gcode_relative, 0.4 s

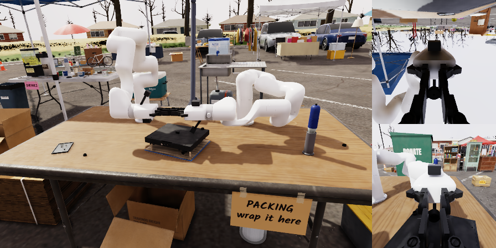R 430 -62 185, -1 100 0, 100 1 0, 15. L 430 -11 186, 0 -100 0, 100 0 0, 22. Camera 1441 247 524, -91 -19 -36, -19 98 -5

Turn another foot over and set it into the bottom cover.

T1 G91 G1 X0.3 Y-4.9 Z-0.1 A-0.4 B0.0 C0.1 S0.0
T2 G91 G1 X-0.4 Y7.4 Z-0.1 A0.0 B0.0 C0.0 S28.1
